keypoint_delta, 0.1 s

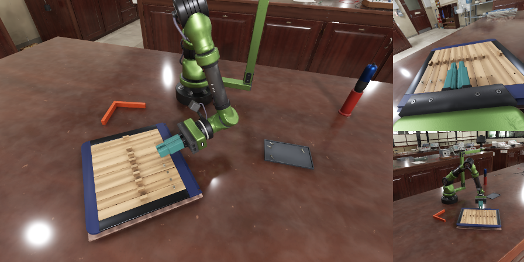R -89 443 419, -87 22 -43, -44 0 90, 6. Camera 508, 2 66 75, 100 -2 0

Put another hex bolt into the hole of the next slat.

R500507499498500505503500495
